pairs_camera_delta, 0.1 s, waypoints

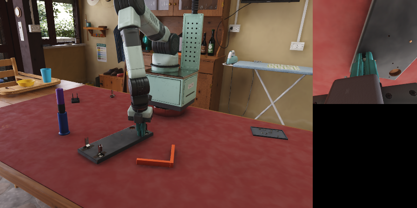R -65 125 1002, 1 87 49, -98 -8 18, 6. Camera 1240, 2 -94 -33

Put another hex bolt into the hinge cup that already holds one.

position x=+1 y=+2 z=+1 rotation rx=-0.1 ry=+0.5 rz=+0.1 grip=-6
